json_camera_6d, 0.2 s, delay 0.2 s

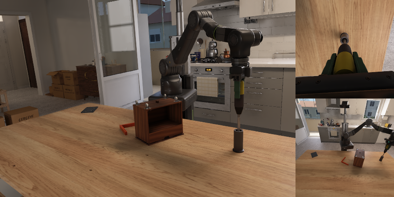R 381 -18 1039, 7 97 24, 60 -23 76, 38. Base. Camera 503, -7 -97 -23
{"arm": {"position": [0.381, -0.018, 1.039], "rotation": [-0.796, -0.093, 0.597, 0.601, -0.234, 0.765], "gripper": 0.038}, "base": [0.000, 0.000, 0.000]}

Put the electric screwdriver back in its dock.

{"arm": {"position": [0.385, 0.039, 1.052], "rotation": [-0.800, -0.085, 0.593, 0.595, -0.233, 0.769], "gripper": 0.028}, "base": [0.000, 0.000, 0.000]}
